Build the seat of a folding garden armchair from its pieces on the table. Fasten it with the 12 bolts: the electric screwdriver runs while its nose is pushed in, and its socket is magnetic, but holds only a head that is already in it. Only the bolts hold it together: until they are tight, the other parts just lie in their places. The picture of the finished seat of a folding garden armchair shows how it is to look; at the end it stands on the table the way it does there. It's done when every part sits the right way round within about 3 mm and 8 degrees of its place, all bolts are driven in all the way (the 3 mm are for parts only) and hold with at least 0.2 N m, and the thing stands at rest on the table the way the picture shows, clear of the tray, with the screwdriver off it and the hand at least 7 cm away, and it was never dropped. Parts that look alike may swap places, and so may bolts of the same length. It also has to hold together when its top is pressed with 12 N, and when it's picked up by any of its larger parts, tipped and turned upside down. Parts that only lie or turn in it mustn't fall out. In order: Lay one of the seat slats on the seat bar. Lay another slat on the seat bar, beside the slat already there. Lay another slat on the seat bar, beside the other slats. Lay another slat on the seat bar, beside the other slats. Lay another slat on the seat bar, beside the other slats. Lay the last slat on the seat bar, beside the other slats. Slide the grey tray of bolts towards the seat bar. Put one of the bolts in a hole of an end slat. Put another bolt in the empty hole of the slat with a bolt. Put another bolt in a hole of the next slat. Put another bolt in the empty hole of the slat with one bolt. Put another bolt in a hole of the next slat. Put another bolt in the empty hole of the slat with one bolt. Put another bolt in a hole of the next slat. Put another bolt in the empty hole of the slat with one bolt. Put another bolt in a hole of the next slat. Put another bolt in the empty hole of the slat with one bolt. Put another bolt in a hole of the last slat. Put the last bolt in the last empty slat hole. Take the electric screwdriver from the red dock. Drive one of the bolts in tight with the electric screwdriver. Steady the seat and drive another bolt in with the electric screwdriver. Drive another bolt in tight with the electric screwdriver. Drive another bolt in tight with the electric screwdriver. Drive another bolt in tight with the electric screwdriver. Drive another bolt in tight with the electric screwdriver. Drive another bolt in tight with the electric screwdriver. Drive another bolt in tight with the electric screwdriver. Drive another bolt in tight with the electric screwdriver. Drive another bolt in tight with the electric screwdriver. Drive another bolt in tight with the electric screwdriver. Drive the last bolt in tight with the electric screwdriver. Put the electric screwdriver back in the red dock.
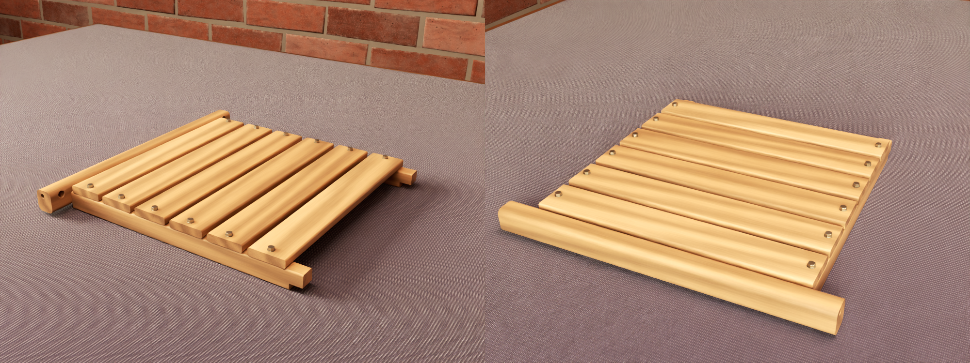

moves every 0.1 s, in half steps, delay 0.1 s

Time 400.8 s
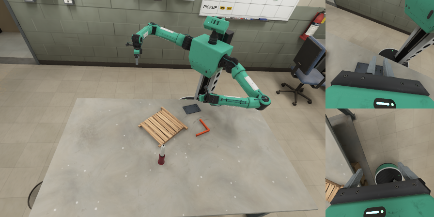C546 R459719615500600501501499600106e489675702 L597746527472556578594500534021e706712484

L502596505
L500586509
L495568513
L495550515
L495532513
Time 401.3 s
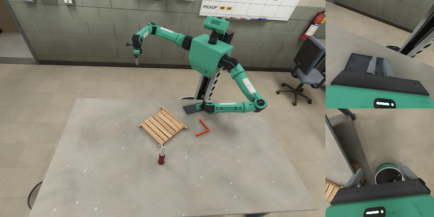C546 R459719615500600501501499600106e489675702 L596770530472555578594500534021e703721485

L498516508
L500506504
hold
hold
hold
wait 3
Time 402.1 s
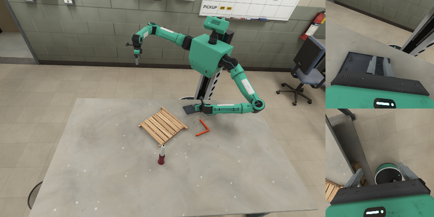C546 R459719615500600501501499600106e489675702 L596772531472556578594500534021e703722485

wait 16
L502498501500500500492
L503502499
L503506499
L503508499
L503506499
L502506501
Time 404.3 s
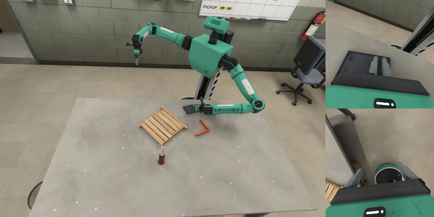C546 R459719615500600501501499600106e489675702 L596774530472556578594500534013e703722485

L502508501
L502508501
L502506501
L502506501
L500508500
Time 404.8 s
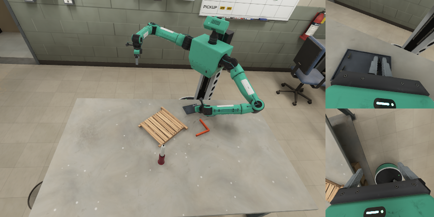C546 R459719615500600501501499600106e489675702 L596776530472556578594500534013e702723486

L500506500
L502498501500500500487
hold
hold
hold
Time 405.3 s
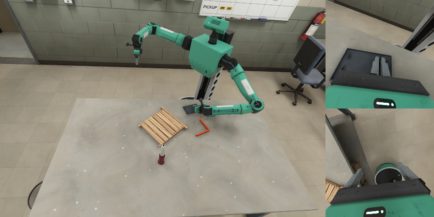C546 R459719615500600501501499600106e489675702 L596776530472556578594500534006e702724486

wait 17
L502492501
L502484501
L500476500
L496468498498504499500
L485464495492512498500
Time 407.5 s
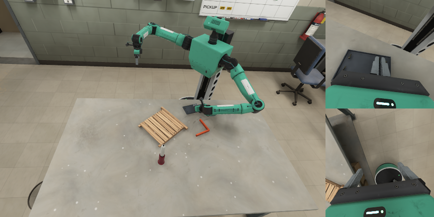C546 R459719615500600501501499600106e489675702 L596773530472556578594500534006e702722485

L469464486486520497500
L452468476478530495500
L438470468471540494500
L427470463466546496500
L422472460462548499500
